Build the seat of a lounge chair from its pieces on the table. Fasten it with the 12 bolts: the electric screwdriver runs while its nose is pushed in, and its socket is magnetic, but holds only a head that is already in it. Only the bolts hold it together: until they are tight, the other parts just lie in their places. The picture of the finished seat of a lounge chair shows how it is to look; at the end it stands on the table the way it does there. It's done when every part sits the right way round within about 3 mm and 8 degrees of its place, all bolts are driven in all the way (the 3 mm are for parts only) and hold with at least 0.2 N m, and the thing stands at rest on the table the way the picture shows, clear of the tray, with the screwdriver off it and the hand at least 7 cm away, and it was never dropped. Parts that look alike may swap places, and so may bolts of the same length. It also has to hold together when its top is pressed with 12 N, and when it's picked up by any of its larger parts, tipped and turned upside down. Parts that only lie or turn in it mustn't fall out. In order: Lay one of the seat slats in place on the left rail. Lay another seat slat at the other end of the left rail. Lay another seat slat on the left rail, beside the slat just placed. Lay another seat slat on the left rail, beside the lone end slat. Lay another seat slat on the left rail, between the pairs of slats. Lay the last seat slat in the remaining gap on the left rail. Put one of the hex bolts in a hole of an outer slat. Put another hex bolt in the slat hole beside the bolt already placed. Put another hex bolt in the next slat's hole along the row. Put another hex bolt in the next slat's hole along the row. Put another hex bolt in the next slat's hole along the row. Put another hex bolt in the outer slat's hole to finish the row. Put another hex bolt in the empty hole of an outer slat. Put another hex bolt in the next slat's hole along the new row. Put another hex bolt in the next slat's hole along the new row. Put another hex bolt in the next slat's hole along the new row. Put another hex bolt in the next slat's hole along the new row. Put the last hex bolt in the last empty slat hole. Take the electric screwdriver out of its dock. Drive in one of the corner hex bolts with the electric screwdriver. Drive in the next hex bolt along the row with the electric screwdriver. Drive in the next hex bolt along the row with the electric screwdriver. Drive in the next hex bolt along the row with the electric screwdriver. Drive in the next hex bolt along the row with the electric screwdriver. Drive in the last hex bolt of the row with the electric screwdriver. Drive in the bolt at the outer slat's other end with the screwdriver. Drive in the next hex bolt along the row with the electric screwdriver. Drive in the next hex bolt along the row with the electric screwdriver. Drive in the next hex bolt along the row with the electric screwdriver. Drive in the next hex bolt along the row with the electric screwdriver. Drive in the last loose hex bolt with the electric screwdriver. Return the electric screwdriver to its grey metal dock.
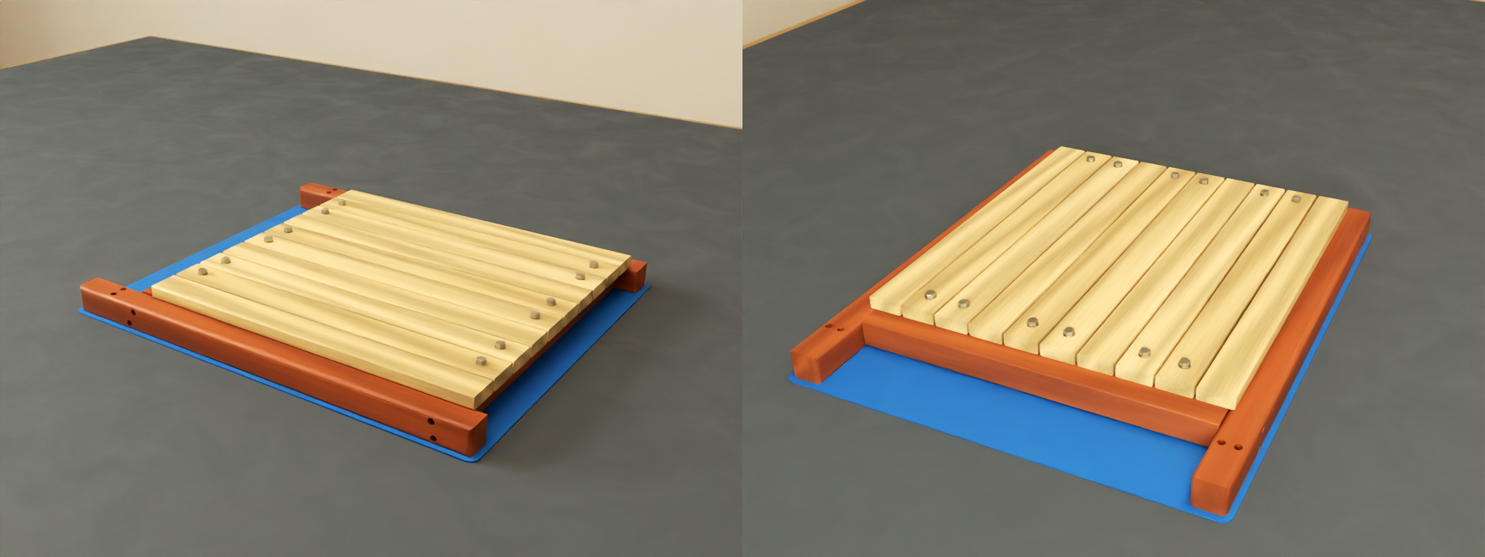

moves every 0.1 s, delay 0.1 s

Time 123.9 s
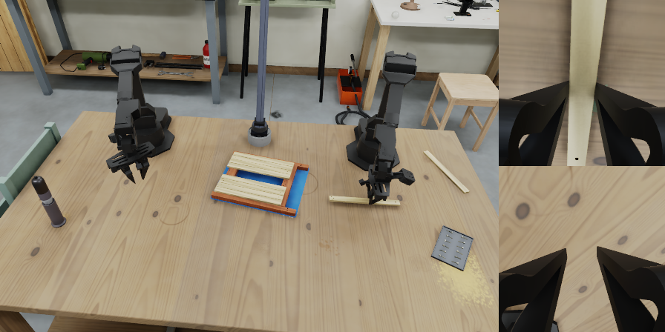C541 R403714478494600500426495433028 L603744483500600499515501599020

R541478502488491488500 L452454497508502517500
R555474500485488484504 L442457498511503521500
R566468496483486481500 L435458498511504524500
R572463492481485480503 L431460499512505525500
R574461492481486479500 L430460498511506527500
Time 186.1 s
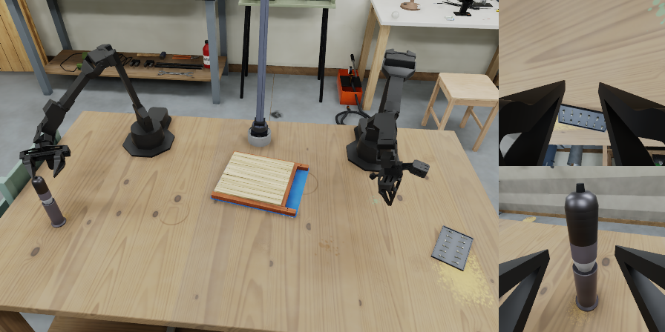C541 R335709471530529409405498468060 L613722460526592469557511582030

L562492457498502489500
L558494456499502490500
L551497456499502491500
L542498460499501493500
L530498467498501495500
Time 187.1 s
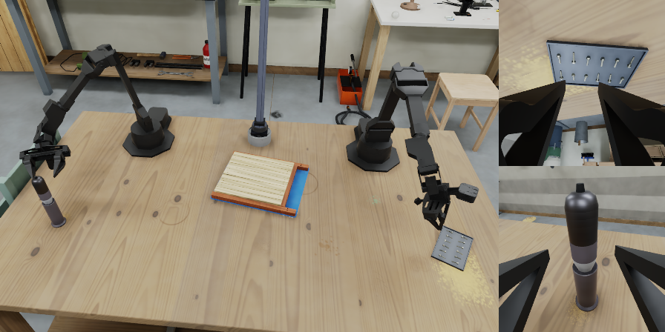C541 R335709471530529409405498468060 L644725438541586470561498579030

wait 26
L504494495
L506500496498500499500
L510509496498500498492
L515520495497500497500
L518530494497500497489
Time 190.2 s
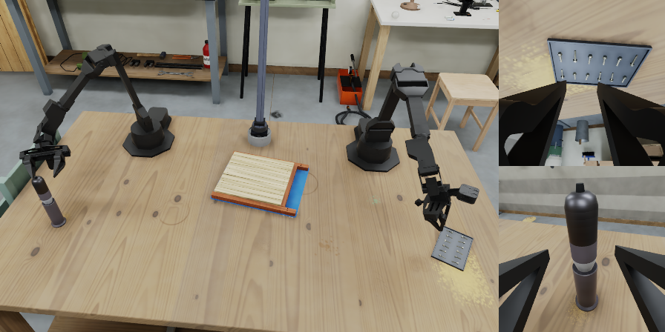C541 R335709471530529409405498468060 L645726437542585469562498579022

L520534493497502497500
L518532494497503497500
L514525496
L509516497
L505507498
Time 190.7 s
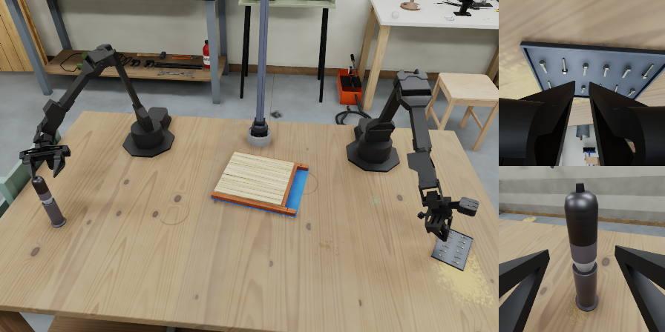C541 R335709471530529409405498468060 L651740436544583466563498577012

hold
hold
hold
L502497499499500500500
hold
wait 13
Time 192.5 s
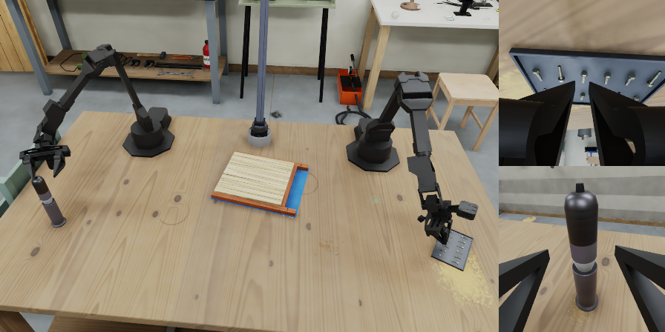C541 R335709471530529409405498468060 L651741435544583466564498577012

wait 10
L502498499
L502500499
L502504500
L502506500
L502507500
L502507500
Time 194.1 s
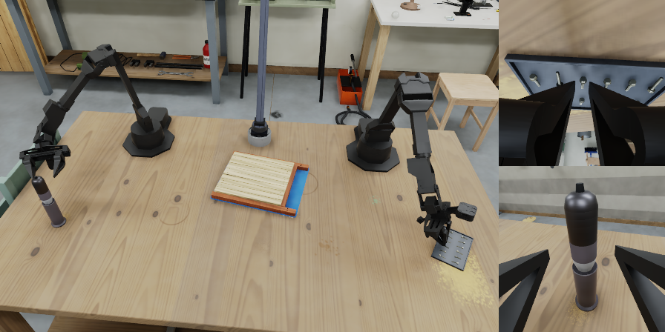C541 R335709471530529409405498468060 L651744436544583466564498577012

L502505500
hold
hold
L502501500500500500487
hold
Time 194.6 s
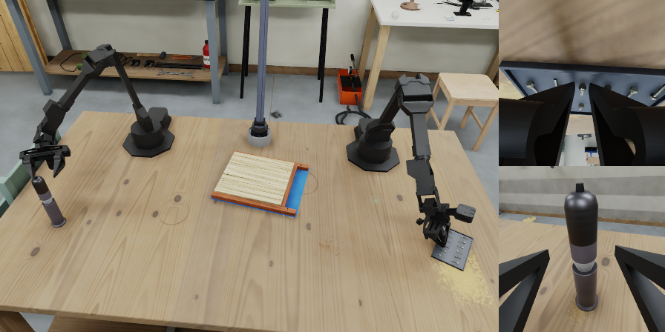C541 R335709471530529409405498468060 L652745436544583466564498577009

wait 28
L501497498499500500500
L500487494497500500500
L498477494496500499500
L495473500496501500500
L489470509496501501500
L479469520496501504500
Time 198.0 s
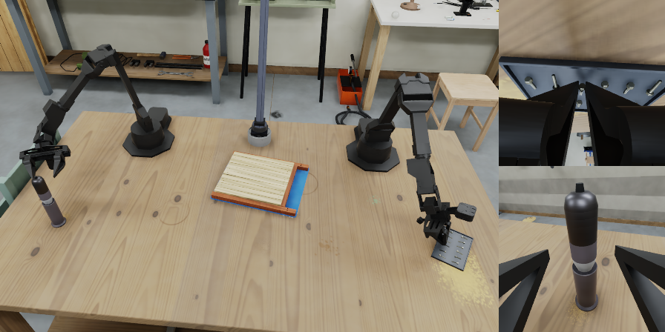C541 R335709471530529409405498468060 L651743436544583465564498577006

L468471530495500507500
L456472534494499510500
L446474535493498513500
L438478533493497516500
L434482529493497518500
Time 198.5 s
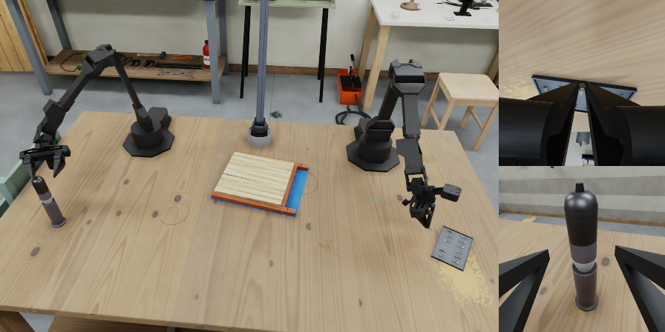C541 R335709471530529409405498468060 L635735450533586462561510578006

L432483525493496519500
L431484522494496520500
L429485519495496521500
L428485517497497521500
L425483514497497522500
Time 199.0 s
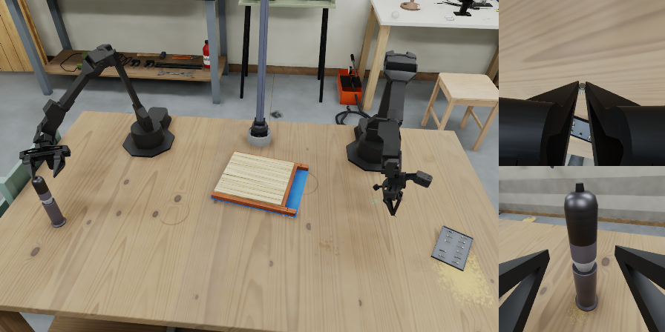C541 R335709471530529409405498468060 L608732459512590459551529581006

L423482512498497522500
L422484512500497522500
L422486512502497522500
L423487513503497521500
L425489515504497520500
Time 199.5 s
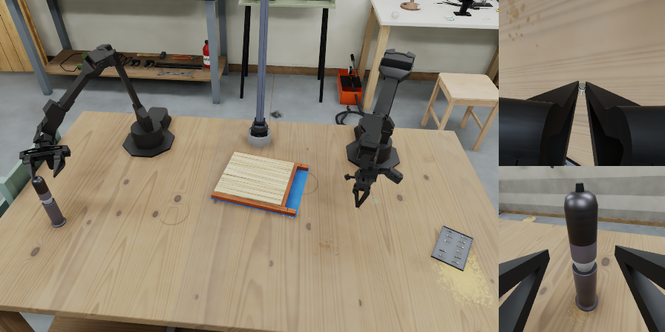C541 R335709471530529409405498468060 L579730465489592463538539584006

L425489517505497519500
L425488519506498519500
L424487520507498518500
L424487521508498518500
L424489522509498517500
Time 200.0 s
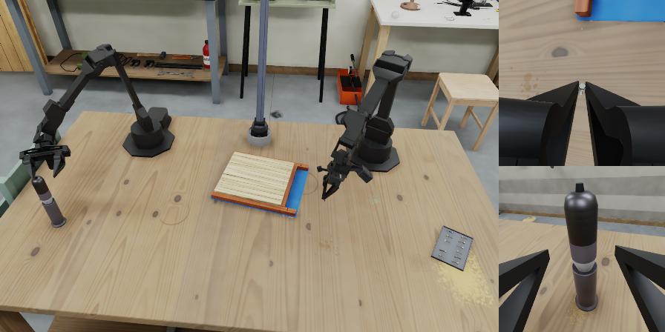C541 R335709471530529409405498468060 L552729474469591472526537589006

L425490524509498516500
L427490526510498515500
L427489528510498514500
L427489528511499513500
L426490528511499513500
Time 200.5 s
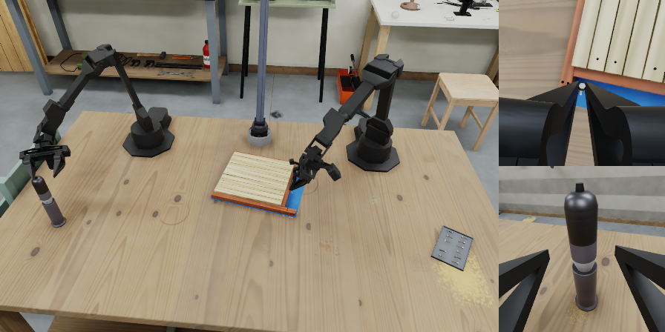C541 R335709471530529409405498468060 L525728484454588484518526595006

L426491528511500512500
L426491529511500511500
L426491529511501511500
L426491529510501510500
L427491526510502510500
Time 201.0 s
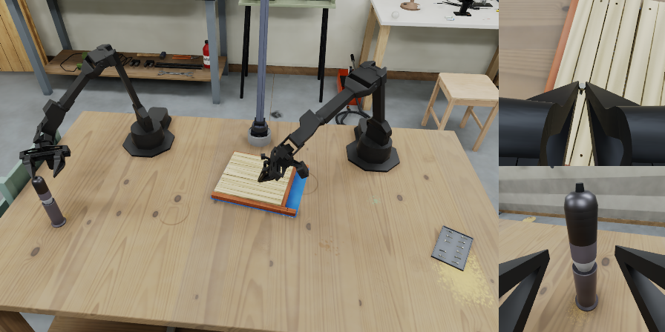C541 R335709471530529409405498468060 L498729496444583498515513598006

L430492522508502509500
L438493516507503508500
L448494510504502507500
L461495506
L471494503501501505500
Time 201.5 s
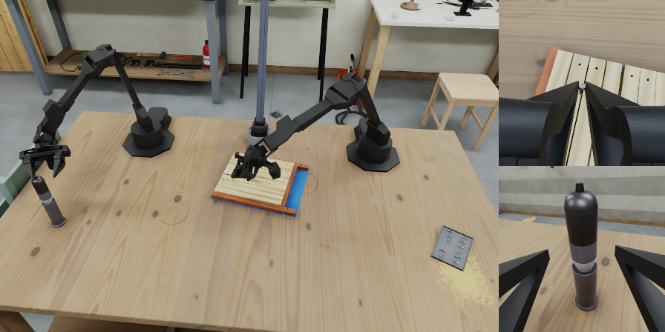C541 R335709471530529409405498468060 L477731502439579507517505598006

L479493502
L484492501
L488490500
L490489501499500503500
hold
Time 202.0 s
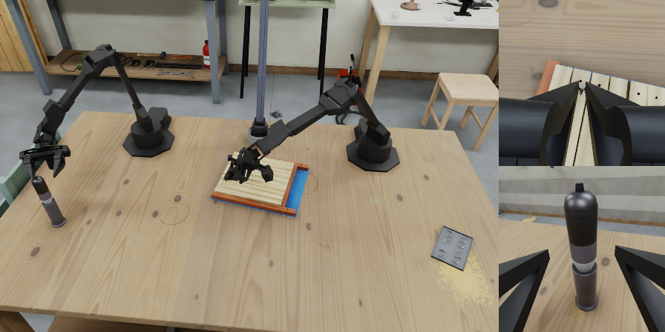C541 R335709471530529409405498468060 L472733502438578508518504598006

L492487502
hold
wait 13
L493488501
L490491501
L488494502
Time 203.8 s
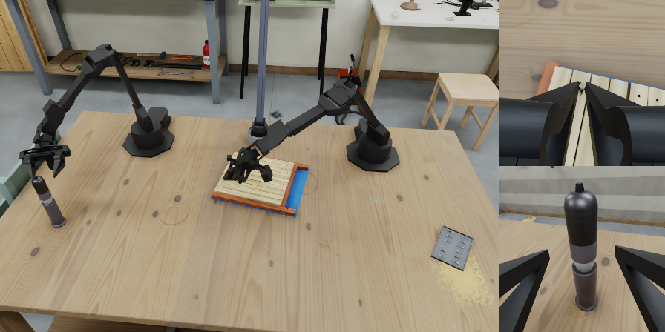C541 R335709471530529409405498468060 L472734502438578508518504598006

L485495503
L485494503
L486493503
L488491502
L490490501
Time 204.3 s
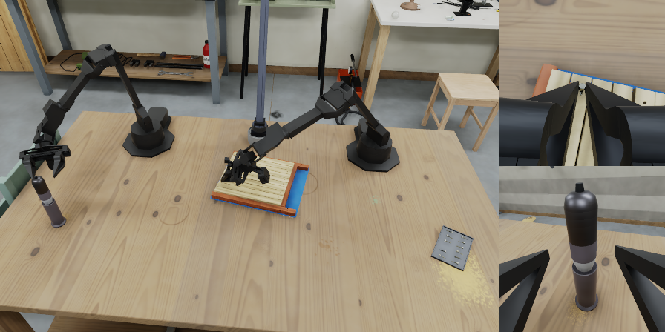C541 R335709471530529409405498468060 L469737503438578508518504598006

L491490501
L492489500
hold
L493490500
L493490500
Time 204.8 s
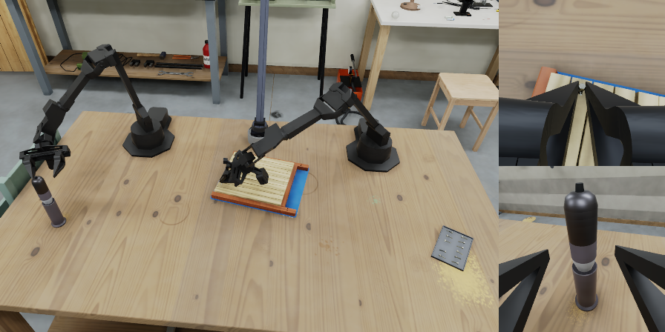C541 R335709471530529409405498468060 L468737503438578508518504598006

L493490500
L493490500
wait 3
L494488501
L495488501499501502500
hold
L495489501
L495489501499501502500
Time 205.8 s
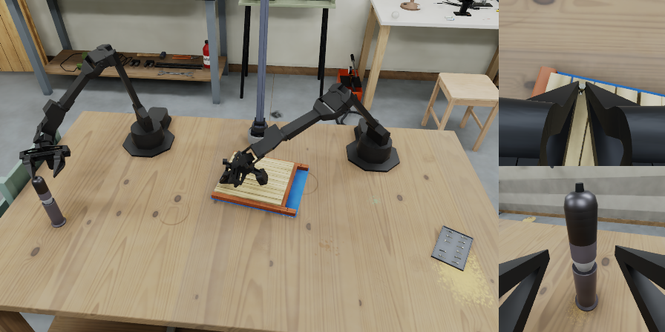C541 R335709471530529409405498468060 L468738503439578508519504598006

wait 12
L495486500499500504500
L496479498499500508500
L497475497500500512500
L499474496502499517500
L499472495503498519500
L499474493503497518500
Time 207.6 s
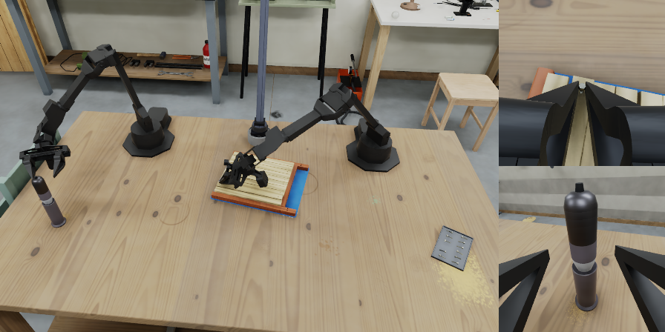C541 R335709471530529409405498468060 L468739503432573511520505598006

L500480493502497514500
L500490495502497509500
L500495496501497505500
L500494496501498503500
L500494496500499502514
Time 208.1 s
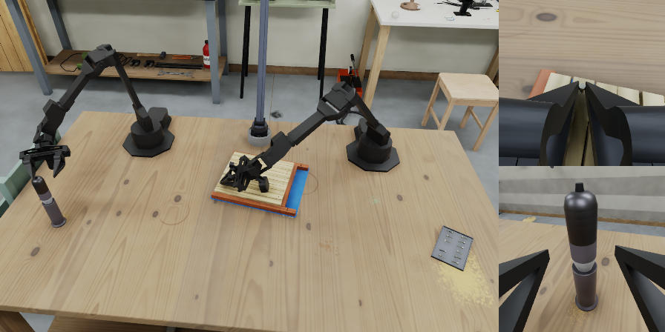C541 R335709471530529409405498468060 L469739503424564512518503598006

L500494496500499501507
hold
hold
L500490496499499502500
L500481496498499503500
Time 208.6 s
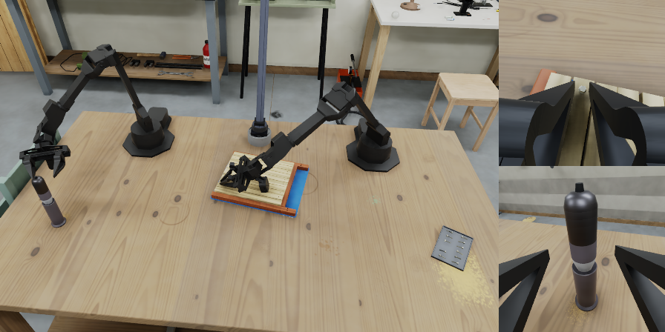C541 R335709471530529409405498468060 L469739503424564512518503598013

L502474496498499504504
L505469496
L506467495
L504465493
L503468493
hold
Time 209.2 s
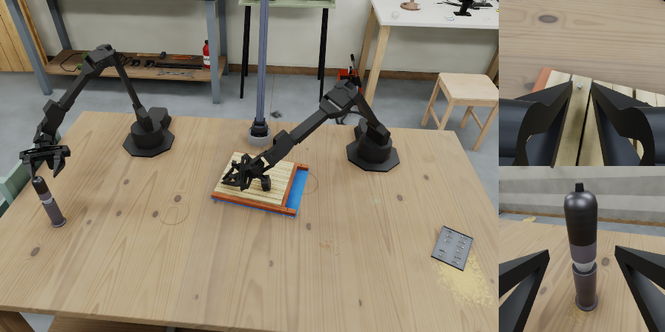C541 R335709471530529409405498468060 L471737503424564512517503598017

hold
hold
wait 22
L499475496
L500472496
L504469496
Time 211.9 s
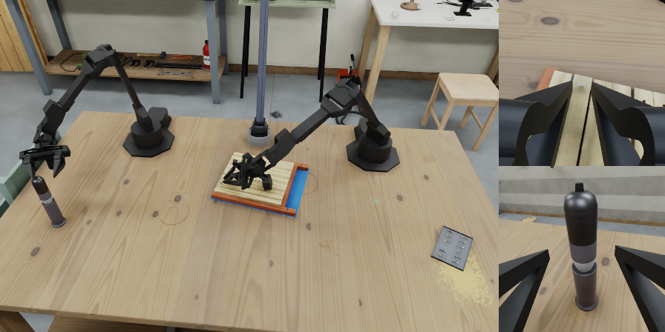C541 R335709471530529409405498468060 L472736502424564512517503598017

L513465495498498502500
L526462492496497501500
L541462488494497499500
L553464484492497498500
L563468480490497496500
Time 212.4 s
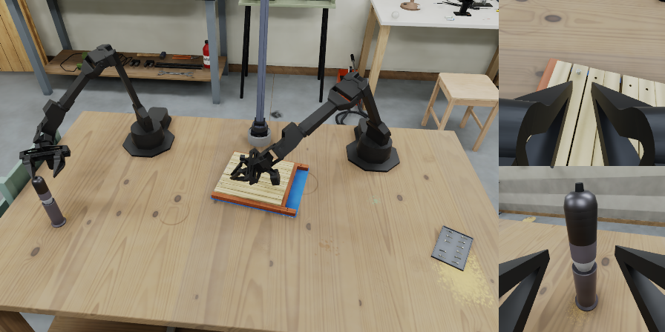C541 R335709471530529409405498468060 L480731502426566509516505599017

L567472478488498495500
L567476477486499494500
L567479476486500494496
L567481474486501493500
L568482473486501492500
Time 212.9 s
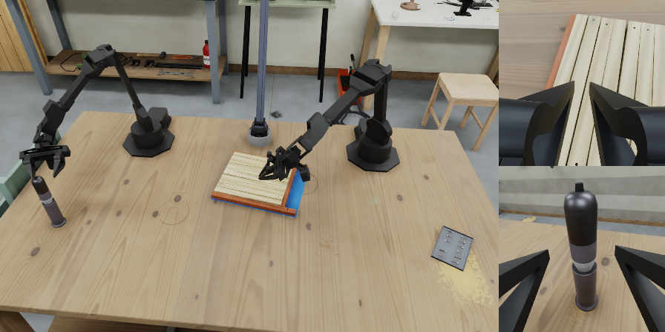C541 R335709471530529409405498468060 L509726494435576497517518597013

L568484473485501491500
L569486473485501490500
L569488473485501489500
L569490473486501488500
L568492475487501487500
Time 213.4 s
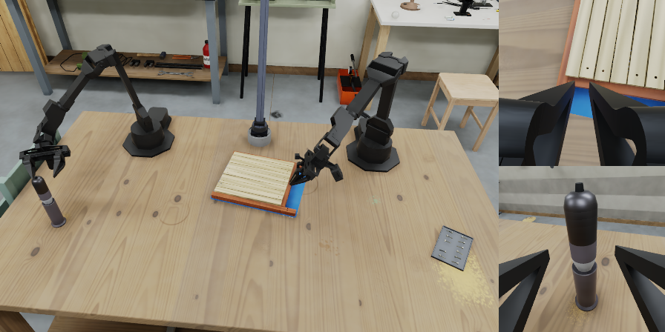C541 R335709471530529409405498468060 L533725485446583486522530593013

L568494477487501486500
L569496477488501485500
L571497477489501484500
L572498477489501483500
L573497478490500482500
